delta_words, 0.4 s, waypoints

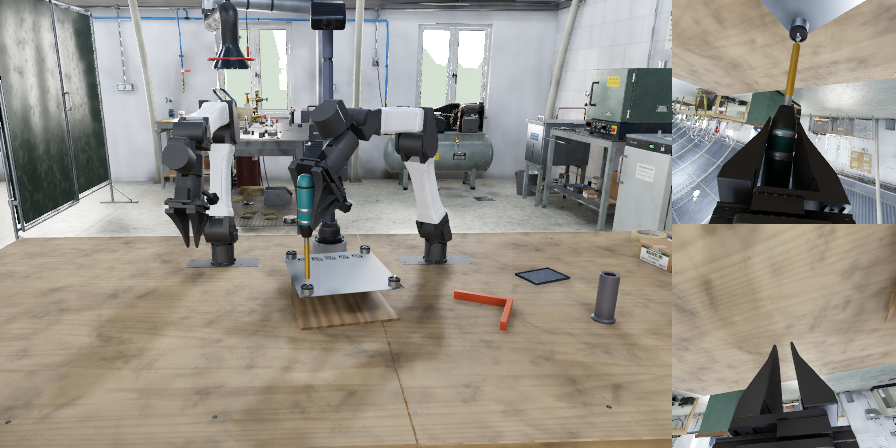R -327 363 1133, -2 93 -37, 100 0 -5, 18. L -54 274 985, -49 62 -61, 78 0 -62, 33. Camera 502, 0 27 96, 100 0 0

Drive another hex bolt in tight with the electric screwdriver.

R right 0 L down 4 tipaway 0 close 10
